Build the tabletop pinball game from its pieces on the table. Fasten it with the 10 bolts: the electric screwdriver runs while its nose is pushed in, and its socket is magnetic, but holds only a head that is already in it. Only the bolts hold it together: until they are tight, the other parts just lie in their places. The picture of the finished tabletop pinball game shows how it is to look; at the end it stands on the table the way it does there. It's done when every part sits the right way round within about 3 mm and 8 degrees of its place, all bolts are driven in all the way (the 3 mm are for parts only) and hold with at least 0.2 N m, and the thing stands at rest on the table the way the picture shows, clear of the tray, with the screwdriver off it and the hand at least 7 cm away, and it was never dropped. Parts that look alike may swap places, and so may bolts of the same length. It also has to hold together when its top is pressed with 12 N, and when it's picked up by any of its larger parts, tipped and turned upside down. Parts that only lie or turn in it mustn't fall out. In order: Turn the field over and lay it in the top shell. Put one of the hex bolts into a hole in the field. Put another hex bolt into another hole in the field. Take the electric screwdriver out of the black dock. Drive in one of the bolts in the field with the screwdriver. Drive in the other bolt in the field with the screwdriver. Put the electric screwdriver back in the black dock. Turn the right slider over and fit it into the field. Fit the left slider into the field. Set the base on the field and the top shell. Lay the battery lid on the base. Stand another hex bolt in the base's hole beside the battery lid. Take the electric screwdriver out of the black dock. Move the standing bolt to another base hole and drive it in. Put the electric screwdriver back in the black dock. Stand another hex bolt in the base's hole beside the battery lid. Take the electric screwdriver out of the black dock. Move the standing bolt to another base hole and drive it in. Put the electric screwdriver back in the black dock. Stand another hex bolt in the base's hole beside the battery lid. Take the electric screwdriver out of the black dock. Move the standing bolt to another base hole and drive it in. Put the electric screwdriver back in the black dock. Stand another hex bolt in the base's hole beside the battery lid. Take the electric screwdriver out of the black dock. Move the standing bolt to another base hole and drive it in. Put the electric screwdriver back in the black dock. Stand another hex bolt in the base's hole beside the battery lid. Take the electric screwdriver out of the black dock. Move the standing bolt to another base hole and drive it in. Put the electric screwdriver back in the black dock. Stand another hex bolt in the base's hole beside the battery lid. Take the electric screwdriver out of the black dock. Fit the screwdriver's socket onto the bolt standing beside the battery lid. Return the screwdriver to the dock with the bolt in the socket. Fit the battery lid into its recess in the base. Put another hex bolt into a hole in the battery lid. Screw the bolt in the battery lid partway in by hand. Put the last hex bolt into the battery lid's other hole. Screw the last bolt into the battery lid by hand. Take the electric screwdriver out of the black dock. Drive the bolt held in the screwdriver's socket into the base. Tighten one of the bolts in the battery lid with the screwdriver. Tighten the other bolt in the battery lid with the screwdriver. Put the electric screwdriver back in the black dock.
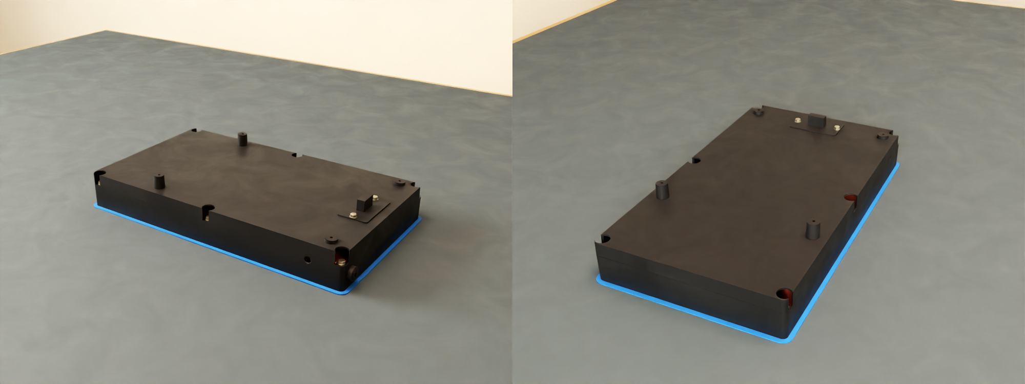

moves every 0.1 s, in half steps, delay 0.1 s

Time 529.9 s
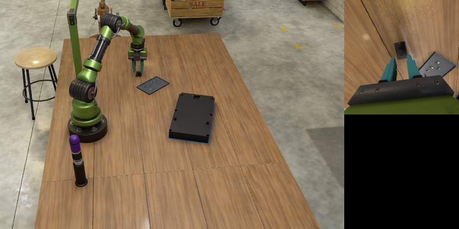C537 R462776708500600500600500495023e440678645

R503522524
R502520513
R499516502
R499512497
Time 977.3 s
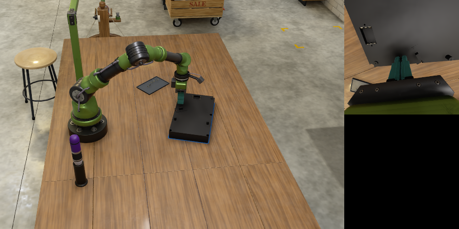C537 R517770632500600500491500400006e472677579

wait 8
R500498500
R499486497
R497476495
R489480482
R481488467
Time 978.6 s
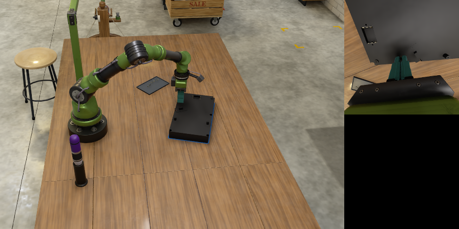C537 R517768632500600500491500400006e471676579

R478494459
R476496458
R479500462
R483508469
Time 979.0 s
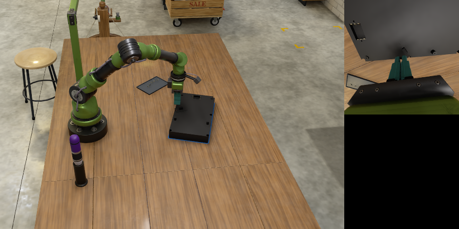C537 R512766623501600500491500400006e465671573

R489514482
R496518494
hold
R500504500
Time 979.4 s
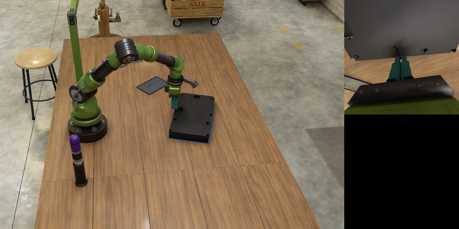C537 R510768619500600500491500400006e463671571

hold
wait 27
R499502502
R499506502
R500508500
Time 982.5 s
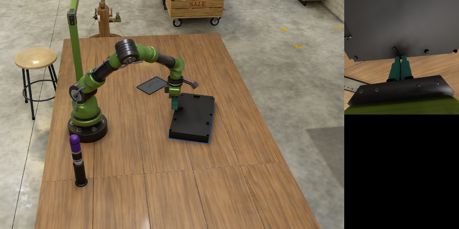C537 R510769619500600500491500400006e464671571

R500508500
hold
hold
hold
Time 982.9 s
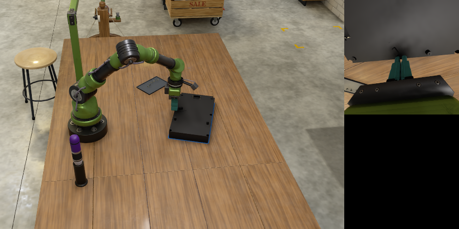C537 R510771619500600500491500400006e464672571

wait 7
R500502500
R500504500
R500504500
R500504500
hold
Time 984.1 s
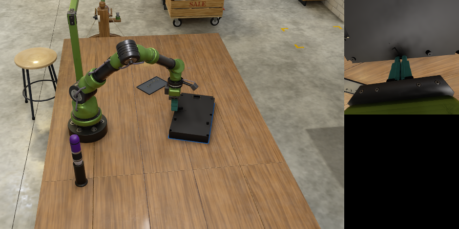C537 R510771619500600500491500400006e465672571

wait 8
R500500500500500500514
R500500500500500500507
hold
hold
